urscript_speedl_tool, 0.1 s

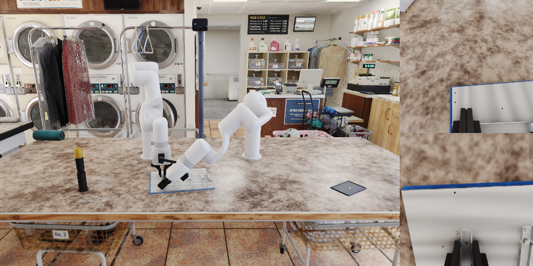R -203 593 1339, 0 100 0, 99 0 12, 11. L -178 588 1186, -72 69 -7, -8 2 100, 0. Camera 627, 0 27 96, 100 0 0

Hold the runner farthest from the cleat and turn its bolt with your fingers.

speedl(in_tool([0.000, 0.000, 0.000, 0.00, 0.00, 0.00]), a=5) # right
rq_move(255) # right
speedl(in_tool([0.000, 0.000, 0.000, 0.00, 0.00, 0.00]), a=5) # left
rq_move(255) # left
